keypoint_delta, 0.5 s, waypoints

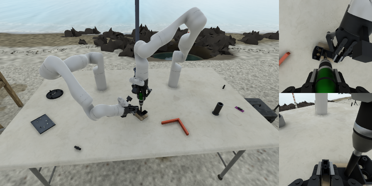R -16 688 693, 65 47 60, 69 -1 -73, 12. L 24 562 671, 1 100 -1, -87 1 50, 30. Camera 741, 1 62 78, 100 -2 0

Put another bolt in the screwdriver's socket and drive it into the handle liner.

R501502500507499492490500510 L500452500509499497492500506
